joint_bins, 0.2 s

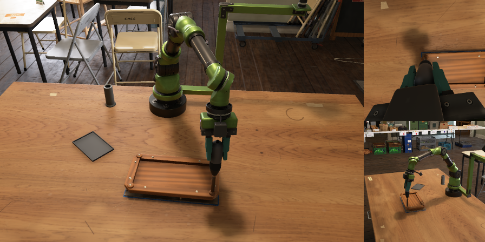R joints -20 34 2 68 -27 77 -4, 521 190 211, 24 2 -97, 10 -100 0, 35. Camera 1166 121 830, -79 -4 -61, -6 100 1

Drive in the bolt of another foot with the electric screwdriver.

128 128 128 128 128 128 128 67
